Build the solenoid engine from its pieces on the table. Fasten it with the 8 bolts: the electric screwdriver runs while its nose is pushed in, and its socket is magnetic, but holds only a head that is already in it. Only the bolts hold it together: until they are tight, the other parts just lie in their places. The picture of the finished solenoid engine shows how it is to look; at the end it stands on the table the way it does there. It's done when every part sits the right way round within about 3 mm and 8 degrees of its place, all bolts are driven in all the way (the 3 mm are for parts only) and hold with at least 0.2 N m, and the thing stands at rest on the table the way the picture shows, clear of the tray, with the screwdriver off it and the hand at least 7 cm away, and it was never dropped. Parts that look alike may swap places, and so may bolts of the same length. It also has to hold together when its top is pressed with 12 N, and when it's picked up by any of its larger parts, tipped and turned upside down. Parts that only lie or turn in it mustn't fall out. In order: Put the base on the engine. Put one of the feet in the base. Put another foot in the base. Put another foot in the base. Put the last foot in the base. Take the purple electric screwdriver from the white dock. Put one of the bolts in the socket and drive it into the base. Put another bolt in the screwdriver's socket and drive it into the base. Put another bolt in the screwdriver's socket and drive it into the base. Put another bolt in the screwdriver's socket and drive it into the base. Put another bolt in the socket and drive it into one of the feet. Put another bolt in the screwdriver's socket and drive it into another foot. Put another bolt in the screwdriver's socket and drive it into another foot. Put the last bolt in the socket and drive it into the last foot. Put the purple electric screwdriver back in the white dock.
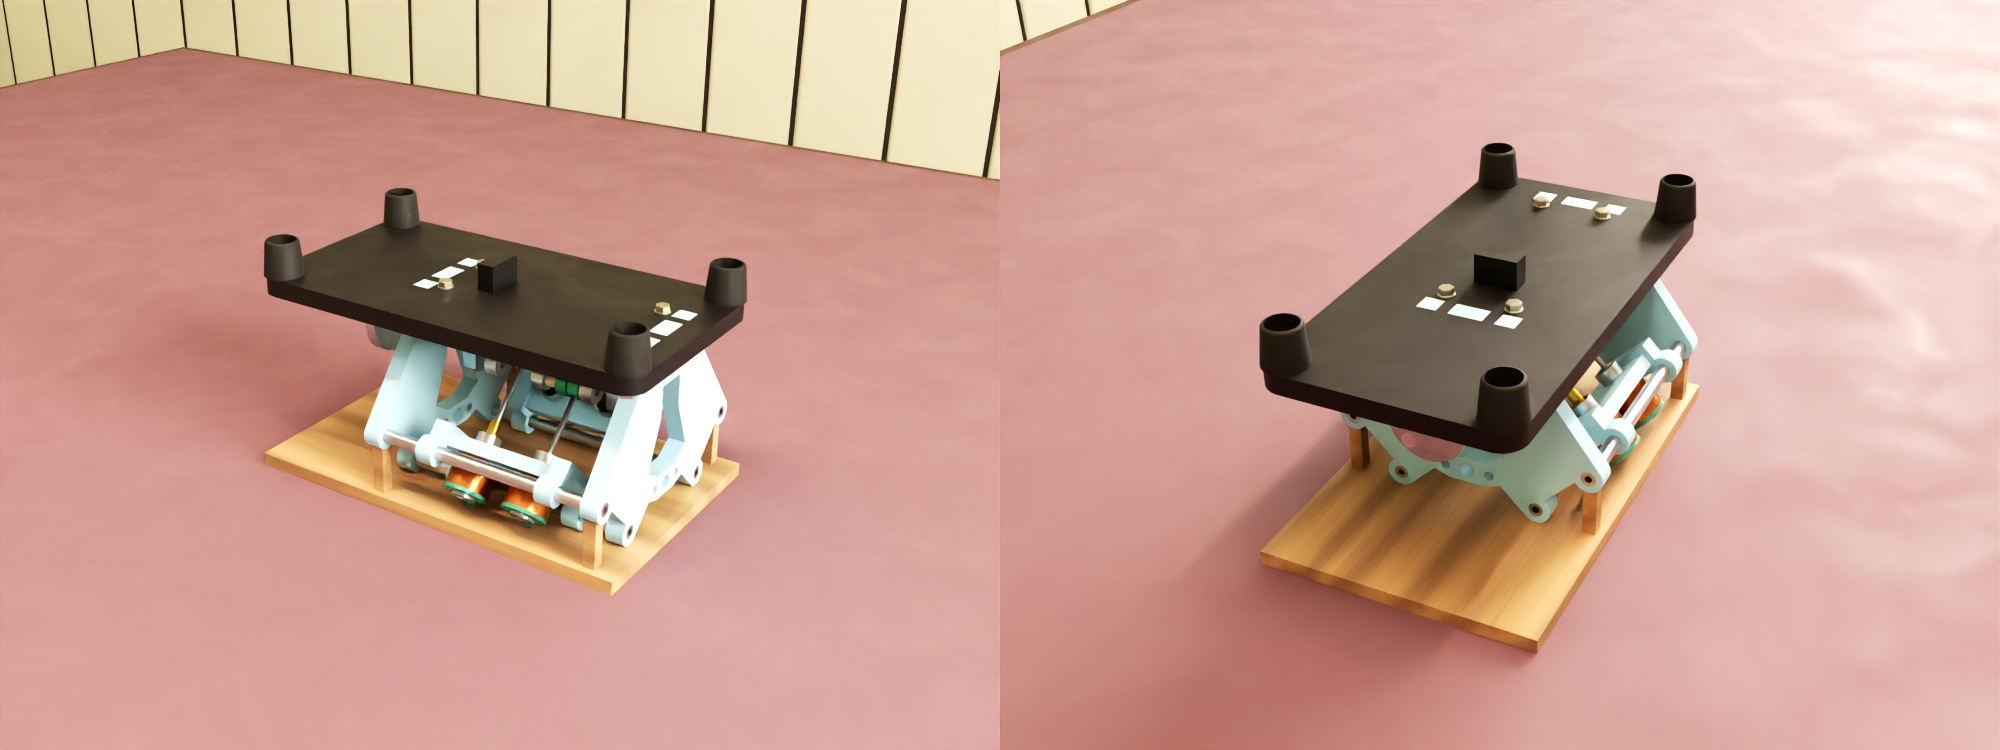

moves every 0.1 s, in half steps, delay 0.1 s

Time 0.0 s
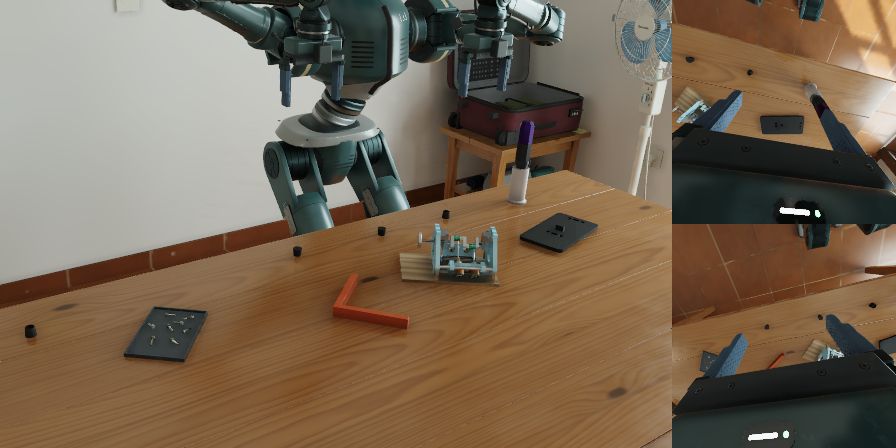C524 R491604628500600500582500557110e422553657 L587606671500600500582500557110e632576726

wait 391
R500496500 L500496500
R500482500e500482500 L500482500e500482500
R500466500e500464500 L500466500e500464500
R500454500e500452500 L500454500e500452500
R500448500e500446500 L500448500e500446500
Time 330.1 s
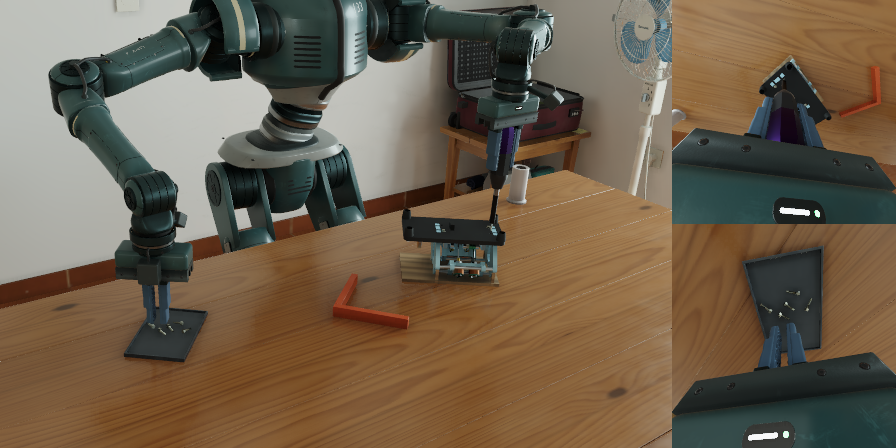C524 R435665511500600500600500497009e392586569 L580617577499600500418499443032e603567649

L498504499
L500506500
L502508501
L500508500
L498506499
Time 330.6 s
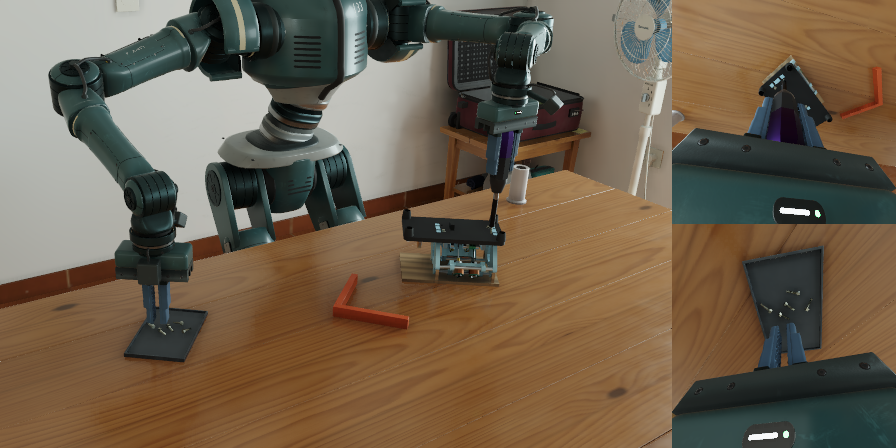C524 R435665511500600500600500497009e392586569 L580620577499600500418499443032e603568648

L501506498
L501508498
L500508500
L500504500
L500498500
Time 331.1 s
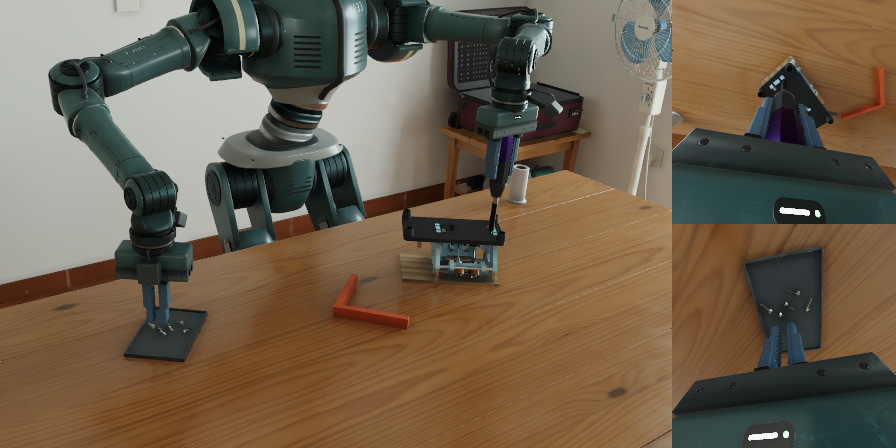C524 R435665511500600500600500497009e392586569 L580621577499600501418500443032e603569648

hold
hold
hold
hold
hold
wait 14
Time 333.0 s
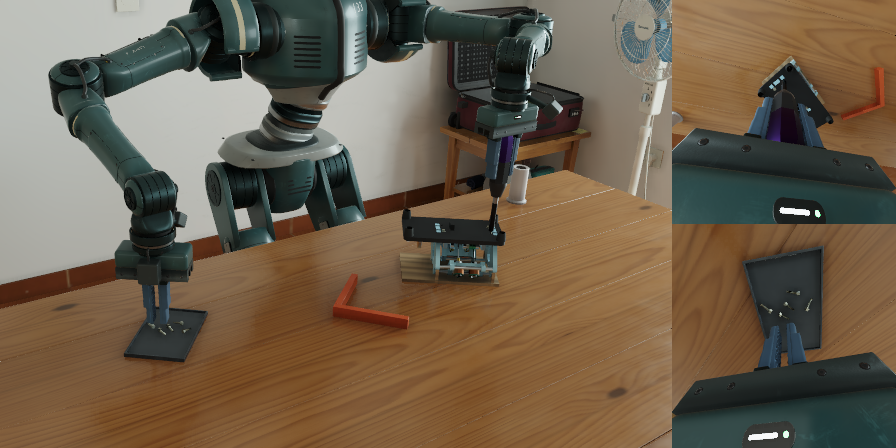C524 R435665511500600500600500497009e392586569 L580621577499600500418500443032e603569648

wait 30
R500502500500498500503
R502508501500494500500 L500498500498500499500
R504516500500490500500
R507522499500488500500
R507526499500488500500 L501498498
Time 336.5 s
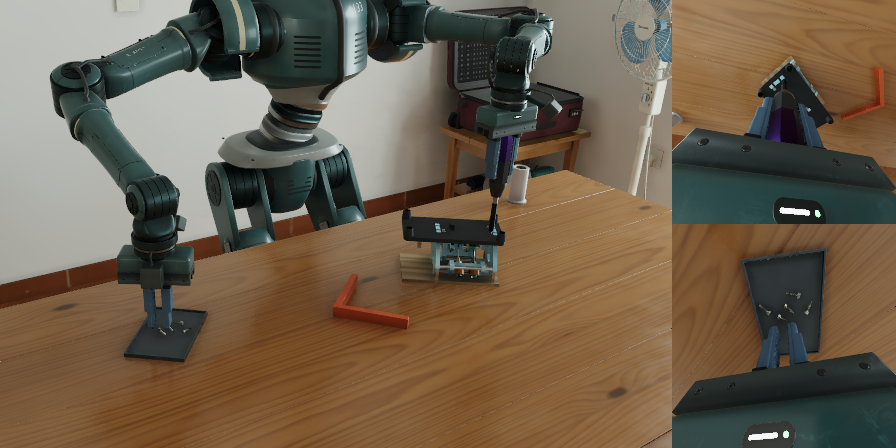C524 R436667511500600500600500503012e393587568 L580621577499600500418500443032e603569649

R503522499
R500514500
R500508500
R502506501
R500504500
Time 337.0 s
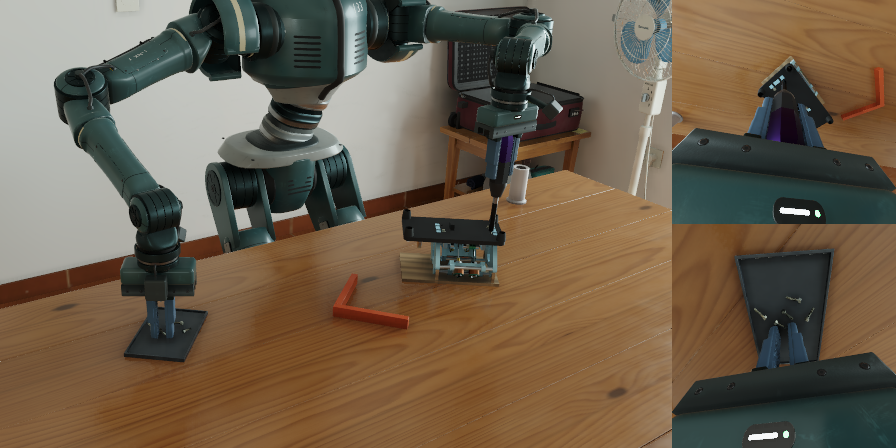C524 R436672511500600500600500507012e395590567 L580621577499600500418499443032e603569648

hold
hold
R500500500500500500487
hold
hold
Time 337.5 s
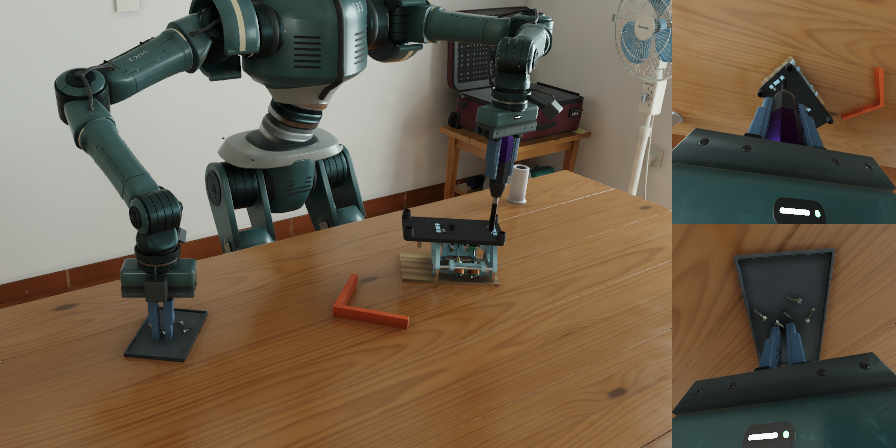C524 R436672511500600500600500507002e395590567 L580621577499600500418500443032e603569648

hold
hold
hold
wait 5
R500498500
R500494500
